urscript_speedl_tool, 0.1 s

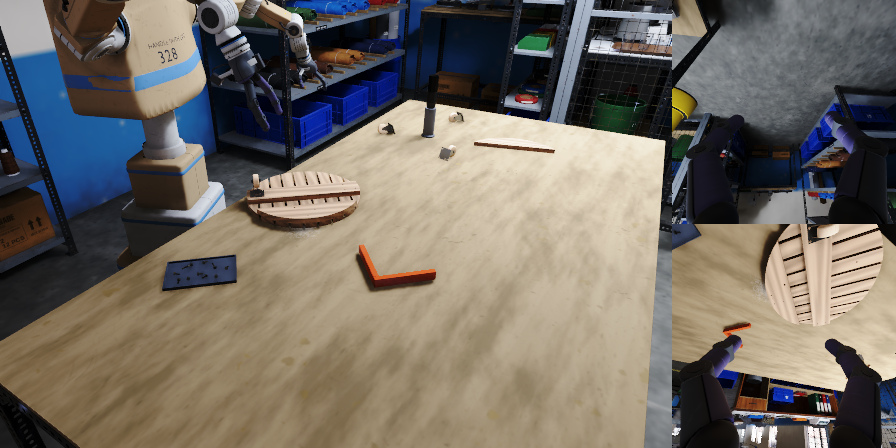R -149 344 1059, 42 91 -7, 14 1 99, 99, tips 0 -59 146, 0 57 147. L -104 552 2114, 20 87 46, -92 0 40, 96, tips 0 57 146, 0 -56 146. Base. Camera 606, 0 51 86, 100 0 0

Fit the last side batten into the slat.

speedl(in_tool([-0.004, -0.005, 0.006, 0.00, 0.00, 0.00]), a=5) # right
rq_move(53) # right
set_thumb([0.000, 0.000, 0.000]) # right
set_index([0.000, 0.000, 0.000]) # right
speedl(in_tool([0.001, -0.005, -0.003, 0.00, 0.00, 0.00]), a=5) # left
rq_move(59) # left
set_thumb([0.000, 0.000, 0.000]) # left
set_index([0.000, 0.000, 0.000]) # left
set_base([-0.045, 0.174, -0.40])
